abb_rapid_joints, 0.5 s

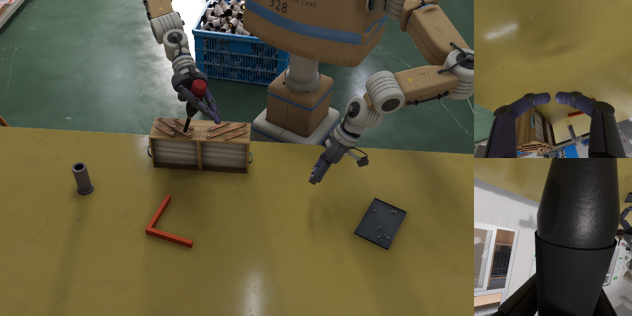R joints 81 24 -88 82 -11 -5 -18, 596 23 1059, 56 78 -28, -83 53 -17, 0, tips 0 24 142, 0 31 157. L joints 75 53 -80 101 -63 -9 -34, 458 271 873, 29 -32 -90, 94 28 21, 6, tips 0 11 130, 0 -11 130. Torso joints 497. Base. Camera 1282 576 1781, -60 -39 -70, -56 83 1
T_ROB_R: MoveAbsJ [81.2,24.2,-88.4,82.0,-11.5,-5.2,-18.1], vmax, fine, tool0;
T_ROB_R: g_MoveTo 0.0;
T_ROB_R: Set_thumb [0.0,24.3,142.4];
T_ROB_R: Set_index [0.0,30.9,157.5];
T_ROB_L: MoveAbsJ [74.9,53.5,-79.9,100.5,-62.6,-8.7,-34.2], vmax, fine, tool0;
T_ROB_L: g_MoveTo 6.0;
T_ROB_L: Set_thumb [0.0,11.3,129.8];
T_ROB_L: Set_index [0.0,-11.2,130.2];
Set_torso [496.7];
Set_base [0.0,0.0,0.0];

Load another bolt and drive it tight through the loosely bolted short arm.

T_ROB_R: MoveAbsJ [75.5,13.7,-83.1,75.8,0.1,-10.7,-17.4], vmax, fine, tool0;
T_ROB_R: Set_thumb [11.0,57.3,108.4];
T_ROB_R: Set_index [-10.0,-31.2,134.5];
T_ROB_L: MoveAbsJ [77.9,55.1,-86.0,80.3,-68.9,1.0,-63.7], vmax, fine, tool0;
T_ROB_L: g_MoveTo 6.3;
T_ROB_L: Set_index [0.0,-11.6,130.2];
Set_base [0.0,0.1,0.0];
